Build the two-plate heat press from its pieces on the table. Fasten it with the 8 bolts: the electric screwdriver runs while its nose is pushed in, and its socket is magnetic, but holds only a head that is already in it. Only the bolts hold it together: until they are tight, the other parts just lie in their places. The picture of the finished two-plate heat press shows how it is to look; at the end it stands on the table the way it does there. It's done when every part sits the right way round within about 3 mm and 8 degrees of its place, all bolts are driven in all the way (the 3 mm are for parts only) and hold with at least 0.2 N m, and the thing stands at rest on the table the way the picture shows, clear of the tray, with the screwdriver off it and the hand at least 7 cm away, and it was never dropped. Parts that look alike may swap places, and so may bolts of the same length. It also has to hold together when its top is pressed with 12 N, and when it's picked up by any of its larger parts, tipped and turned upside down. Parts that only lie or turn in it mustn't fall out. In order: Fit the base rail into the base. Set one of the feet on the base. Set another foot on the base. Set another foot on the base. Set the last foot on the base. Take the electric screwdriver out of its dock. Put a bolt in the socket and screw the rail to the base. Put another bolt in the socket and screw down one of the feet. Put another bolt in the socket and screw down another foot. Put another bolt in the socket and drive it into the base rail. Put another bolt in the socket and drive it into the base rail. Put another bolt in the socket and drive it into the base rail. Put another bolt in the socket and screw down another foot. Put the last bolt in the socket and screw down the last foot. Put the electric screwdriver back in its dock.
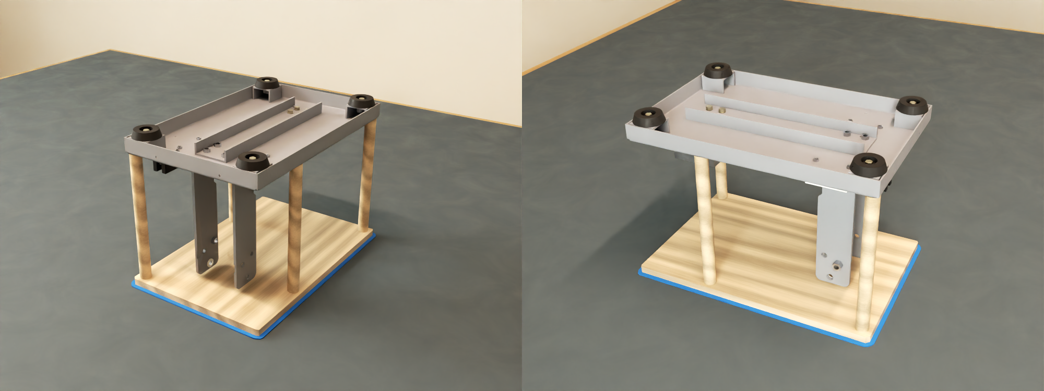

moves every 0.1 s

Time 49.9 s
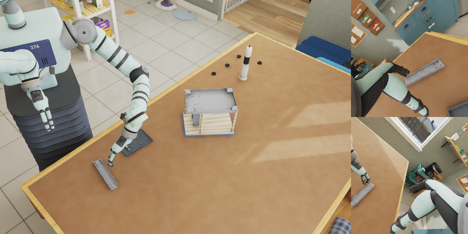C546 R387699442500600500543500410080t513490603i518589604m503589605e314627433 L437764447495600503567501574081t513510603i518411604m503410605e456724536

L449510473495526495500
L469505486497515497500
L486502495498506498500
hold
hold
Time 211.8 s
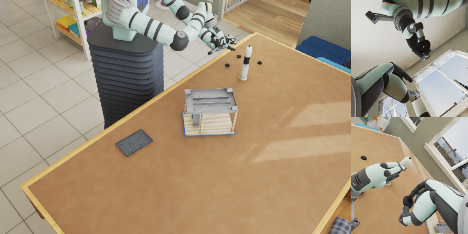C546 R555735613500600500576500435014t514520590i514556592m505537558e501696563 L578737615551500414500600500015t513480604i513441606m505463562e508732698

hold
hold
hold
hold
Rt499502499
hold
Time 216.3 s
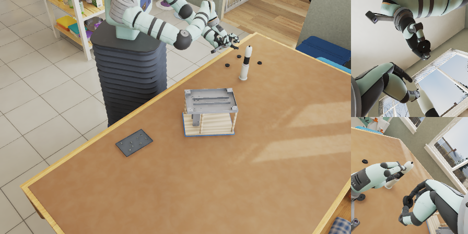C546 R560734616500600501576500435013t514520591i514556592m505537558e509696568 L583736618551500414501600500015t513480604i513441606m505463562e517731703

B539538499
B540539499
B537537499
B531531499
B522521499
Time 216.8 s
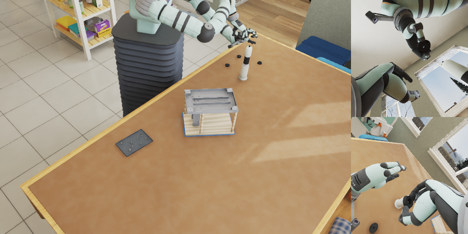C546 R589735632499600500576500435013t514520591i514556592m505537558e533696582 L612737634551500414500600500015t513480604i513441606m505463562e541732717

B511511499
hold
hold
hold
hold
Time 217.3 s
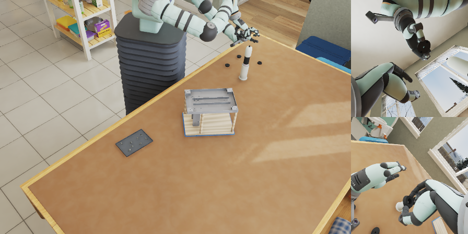C546 R590735633500600500576500435013t514520591i514556592m505537558e536696584 L613736635550500414501600500015t513480604i513441606m505463562e544732719

hold
hold
hold
Rt499501499
hold
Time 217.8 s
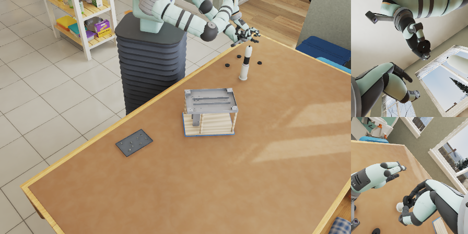C546 R591735634500600500576500435014t514520591i514556592m505537558e536696584 L614737636550500414500600500015t513480604i513441606m505463562e545732719

hold
hold
hold
hold
Rt500501500
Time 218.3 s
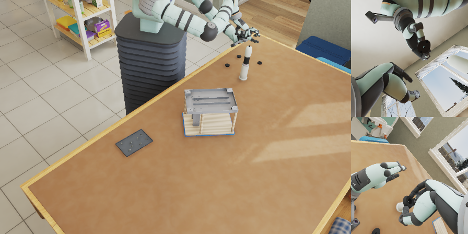C546 R591735634499600500576500435014t513520590i514556592m505537558e536696584 L614737636550500414500600500015t513480604i513441606m505463562e545732719

hold
R498497499500499500500
R497492495500496500500
R496486491500492500500
R495480485500487500500
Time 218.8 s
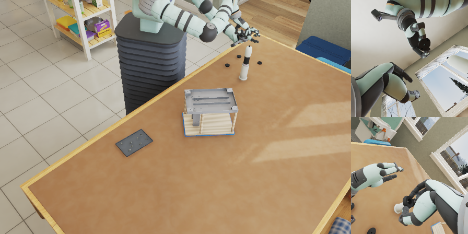C546 R590731631499600500581500442014t514520591i514556592m505537558e535695580 L614737636550500414500600500015t513480604i513441606m505463562e545732719

R494475482500484500500
R493474480500482500500
R493477478500482500500
R492481476500482500500
R492485474500482500500
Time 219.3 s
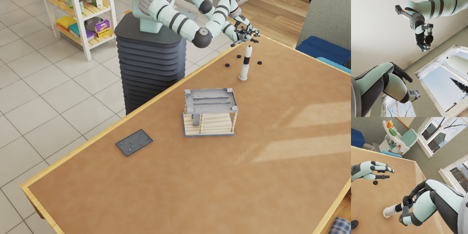C546 R587719619500600500596500473014t514520591i514556592m505537558e527692564 L614737635550500414500600500015t513480604i513441606m505463562e545732719

R491489472500482501500
R490493471500482501500
R490496469500481500500
R491498468500481500500
R491498468500482500500
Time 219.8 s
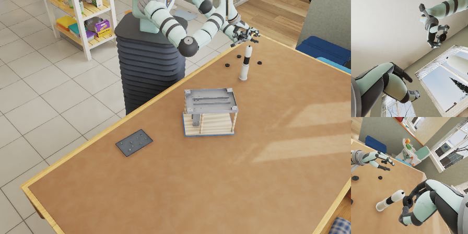C546 R582717604500600500600500504014t514520591i514556592m505537558e512693548 L614737635550500414500600500015t513480604i513441606m505463562e545732719

R490499468500482500500e470505482
R490499468500482500500
R490500469500482500500
R490501469500481501500
R490502470500481501500
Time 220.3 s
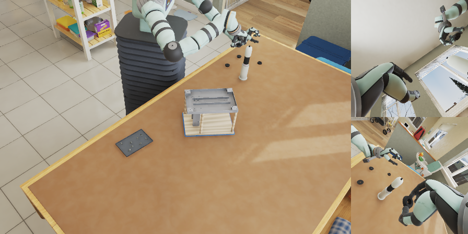C546 R577718584500600501591500542014t514520591i514556592m505537558e496694540 L614737635550500414500600500015t513480604i513441606m505463562e545732719

R491504470500482500500
R491506470499482500500e487506497
R491506470499482500500
R491507470499481500500
R491508471499481500500
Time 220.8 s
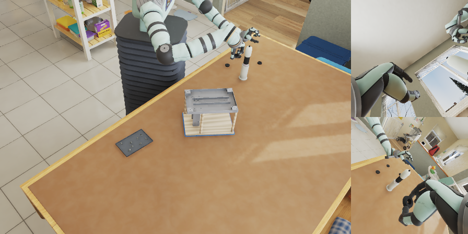C546 R572722567500600500571500570013t514520591i514556592m505537558e488696537 L614737635550500414500600500015t513480604i513441606m505463562e545732719

R490508470500482500500t501501499
R490508470500482500500
R491509471499482501500
R491508471499482501500t500501499
R491507471499482500500
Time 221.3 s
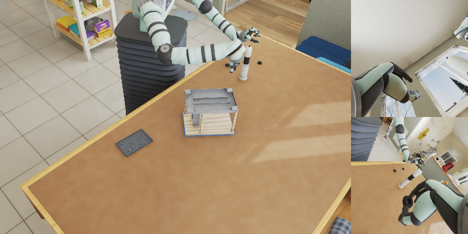C546 R568727551500600501546499589013t514520591i514556592m505537558e489696537 L614737635550500414500600500015t513480604i513441606m505463562e545732719

R490508471499481500500
R490509471499481500500
R491508471499482501500
R492506473498484501500
R494504480498487500500
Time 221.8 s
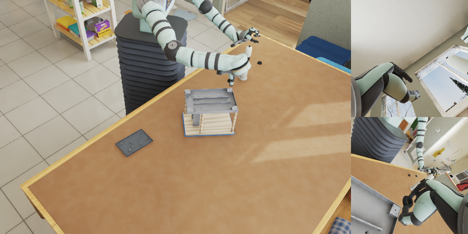C546 R563733534500600501511499599013t514520591i514555592m505537558e497693540 L614737635550500414500600500015t513480604i513441606m505463562e545732719

R496503488499491500500
hold
R499498500
R499498501498500501500
hold
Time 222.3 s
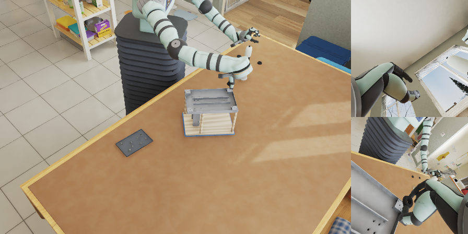C546 R562733531500600500506500600013t514520591i514555592m505537558e500692541 L614737635550500414500600500015t513480604i513441606m505463562e545732719

R499498502
hold
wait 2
Rt499501500
hold
hold
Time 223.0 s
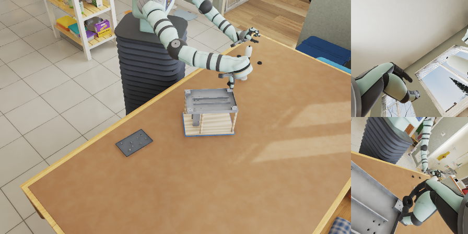C546 R562733531500600500506500600013t514520591i514555592m505537558e500692541 L614737635550500414500600500015t513480604i513441606m505463562e545732719

hold
Rt500501499
hold
hold
hold
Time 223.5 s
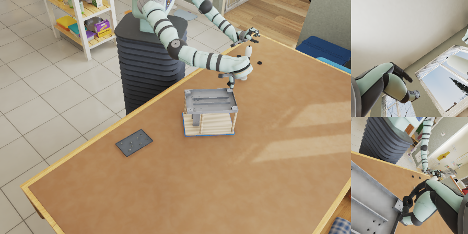C546 R562733531500600500506500600013t514520591i514555592m505537558e500692541 L614737635550500414500600500015t513480604i513441606m505463562e545732719

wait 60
R499500502500500499500
R500504503500500498500i500498499
R500508504500499497500
R501510505500499496500
R501511505500499496500
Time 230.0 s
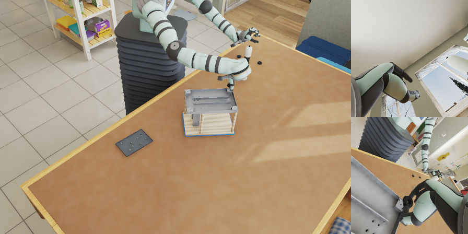C546 R563737532504600500505500600013t514520591i514556592m505537558e499695541 L614737635550500414500600500015t513480604i513441606m505463562e545732719

R500511504499499497500m500500501
R500510503499500498500
R500507502
R499504502500500499500
R499502502
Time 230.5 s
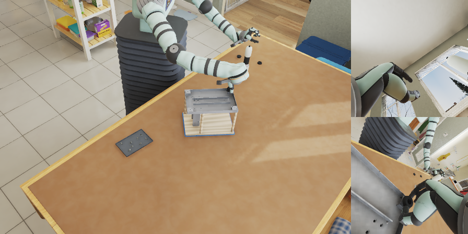C546 R564743533507600500504500600013t514520591i514556592m505537559e498698542 L614737635550500414500600500015t513480604i513441606m505463562e545732719

R499500501
R499500501
hold
R498499501
hold
R499499500
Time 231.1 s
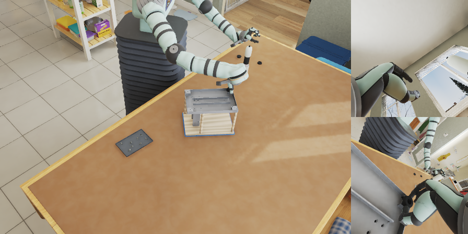C546 R564744533507600500504500600013t514520591i514555591m505537559e498699542 L614737635550500414500600500015t513480604i513441606m505463562e545732719

hold
R501499500
hold
R502499503
R501499504
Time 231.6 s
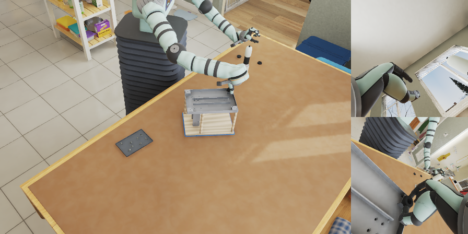C546 R564744533507600500504500600013t514520591i514555591m505537559e499698543 L614737635550500414500600500015t513480604i513441606m505463562e545732719

R499499505
R497499505i500499500
R496499503
R496499501
R496499500t501500500
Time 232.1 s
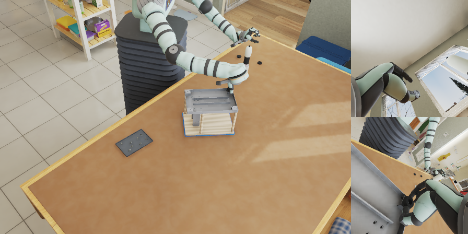C546 R564744534507600499504500600014t513520591i514556591m505537559e498699542 L614737635550500414500600500015t513480604i513441606m505463562e545732719

R496499499
R498499498
R500499498
R502499498
R503500499
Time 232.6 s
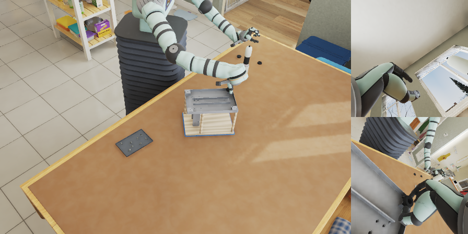C546 R563744533507600500504500600014t514520591i514557592m505537559e498699542 L614737636550500414500600500015t513480604i513441606m505463562e545732719

R502500501
R501500502
R500500503
R499500503
R498500503t500501499
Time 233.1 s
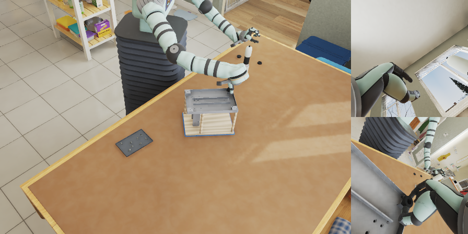C546 R564744533507600500504500600014t514519591i515556591m505537559e499699542 L614737635550500414500600500015t513480604i513441606m505463562e545732719

R497500502
R497500501
hold
R498499500
hold
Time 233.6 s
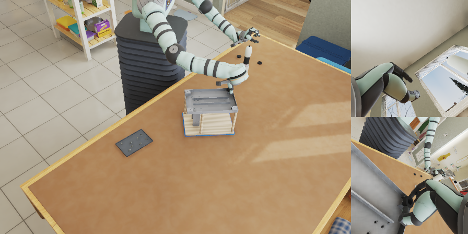C546 R563744533507600500504500600014t514519590i514556591m505537559e498699542 L614737635550500414500600500015t513480604i513441606m505463562e545732719

R499500500
hold
hold
R500500501
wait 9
Ri500499500
R499499500t500499500i500501500
hold
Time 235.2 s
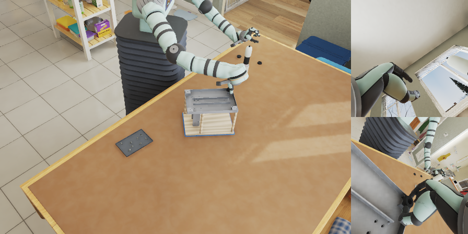C546 R564744533507600500504500600014t514520590i514557591m505537559e498699542 L614737635550500414500600500015t513480604i513441606m505463562e545732719

Rt500498500i500502500
Rt500497500i500502500
Rt499495500i499505500
R499498502i499506500m500500502
Rm500500503
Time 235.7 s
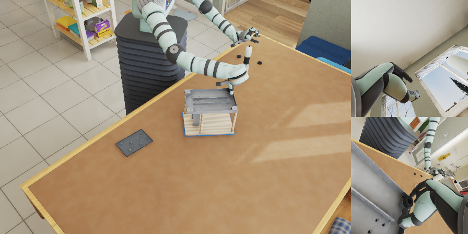C546 R564744533507600500504500600022t513515590i514562591m505537559e498699542 L614737635550500414500600500015t513480604i513441606m505463562e545732719

hold
Rm500500502
hold
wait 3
R499495502
R499490502
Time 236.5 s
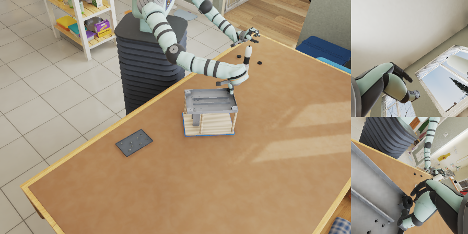C546 R564744533507600500504500600024t513514590i513564591m505536562e498699542 L614737635550500414500600500015t513480604i513441606m505463562e545732719

R500483501500500501500
R501478501500500502500
R503476501500500503500
R504475500500500504500
R503478500500500503500
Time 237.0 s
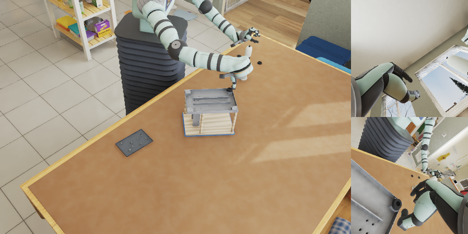C546 R565733533503600500504500600024t513514590i513564591m505536562e501692542 L614737635550500414500600500015t513480604i513441606m505463562e545732719

R502484501500500502500
R500490502
R499495502
hold
hold
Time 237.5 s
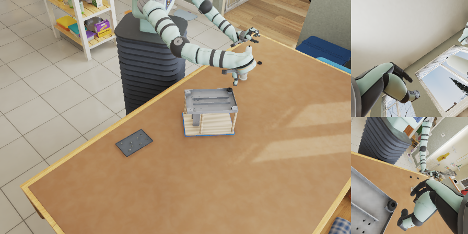C546 R566729533501600500504500600024t513514590i513564591m505536562e503689542 L614737635550500414500600500015t513480604i513441606m505463562e545732719

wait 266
Lt500501500i500498500
Lt500508501i500490501
Lt500519501i500480500
Lt500525500i500476499
Lt500524498i500479497
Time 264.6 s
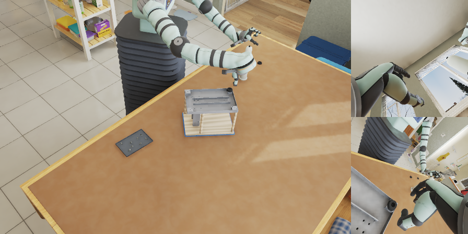C546 R566729533501600500504500600024t513514590i513564591m505536562e503689542 L614737635550500414500600500039t513495606i512423606m505463562e545732719

hold
hold
hold
hold
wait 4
L495494501503500501500
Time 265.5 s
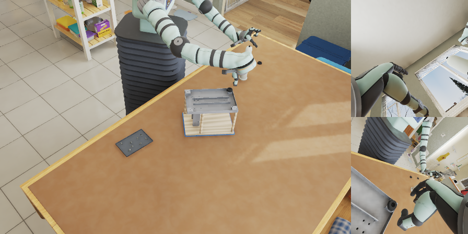C546 R566729533501600500504500600024t513514590i513564591m505536562e503689542 L614736635550501414500600501060t512510603i512411604m505463562e545732719

L490490501507501503500
L484484502511502505500
L478480502514502506500t500495501i500505501
R499498502500500500500 L475480502516503507500t500491500i500512497
R499498501 L474481502517503507500t500487495i500516490
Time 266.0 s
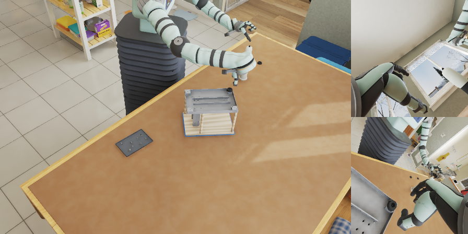C546 R566729533501600500504500600024t513514590i513564591m505536562e503689542 L603729635546528416489596526049t513504604i512420604m505463562e540733736

L473486501517503507500t500487489i500514487
L472492500517503507500t500489487i501510490
L472499500517503507500t500491490i500503495
L473505500517503507500t500496495i500503499
L476511500517503507500t500496498
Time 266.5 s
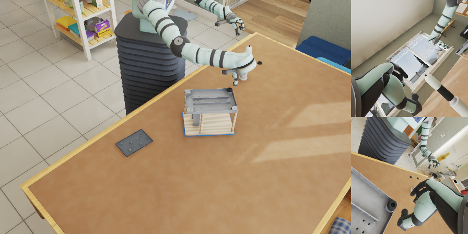C546 R566729533501600500504500600024t513514590i513564591m505536562e503689542 L588730635536559428479581555028t513489591i513433592m505463562e539731746

L480515500518503507500i501505499
L486520500518503507500t500493499i501509498m500500497
L493524500517503507500t500501500i500501500m499500500
L496525500517503507500t501500500i499497501m500500501
L497526500518502508500t500502500i499495501
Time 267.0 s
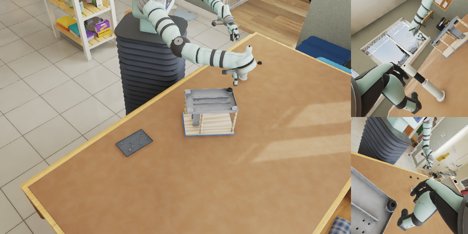C546 R566729533501600500504500600024t513514590i513564591m505536562e503689542 L583742635525581448473558577024t513487590i513437591m505463562e546725747

L497526500518502508500
L496526499517503507500
L496526499517503507500
L497526499517503508500
L497526499517502508500
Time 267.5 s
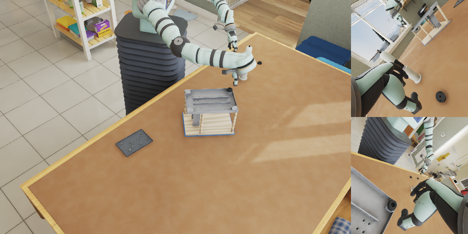C546 R566729533501600500504500600024t513514590i513564591m505536562e503689542 L581760635509597479471522593026t513487590i513434591m505463563e556717739

L497526500517502507500
L497522500515502506500
L497515499511502504500
L498508500507501502500
hold
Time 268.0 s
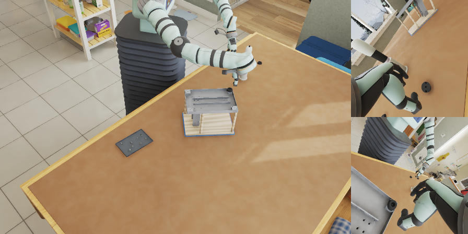C546 R566729532501600500504500600024t513514590i513564591m505536562e503689542 L580770635500600500473500596026t513487590i513434591m505463563e560714729

hold
hold
hold
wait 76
L498502501
L496508500i500501500
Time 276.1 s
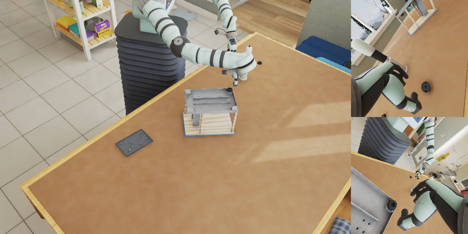C546 R566729533501600500504500600024t513514590i513564591m505536562e503689542 L580770635501600500473500596026t513487590i513434591m505463563e560714729

L494514498t500499500i500502500m500500499
L493520498499500501500t501496500i501505499m500500498
L494520499t501500500i500500499m500500499
L496517500t501500500i500499500
L498513500t500501500m500500501
